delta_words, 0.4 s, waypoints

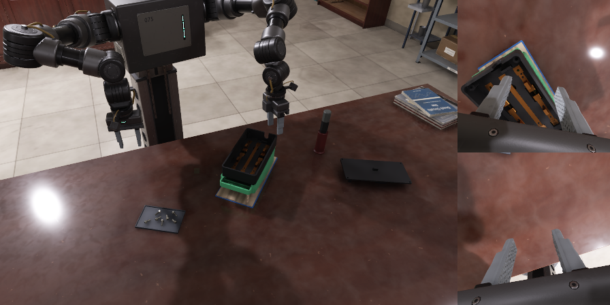R -344 741 939, 0 100 0, -98 0 -19, 50. L 170 735 1030, 6 100 -6, 39 -8 -92, 60. Base. Camera 922, 0 64 77, 100 0 0

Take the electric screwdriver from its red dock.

R right 0 L right 69 up 20 away 36 cw 28 tipright 5 B500500499
